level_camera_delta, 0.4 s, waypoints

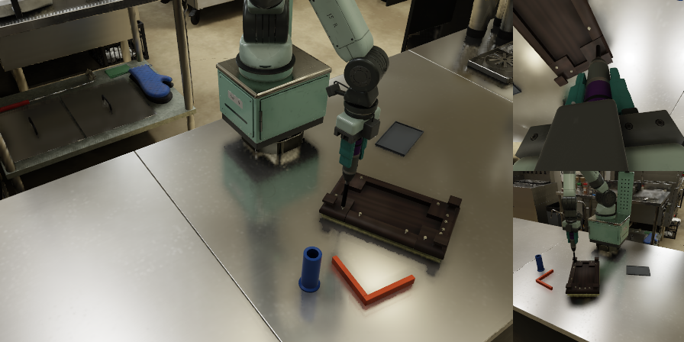R 215 679 842, 0 100 0, -73 0 -69, 33. Camera 882, 0 65 76, 100 0 0

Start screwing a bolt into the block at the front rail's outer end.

R500505501500500500490
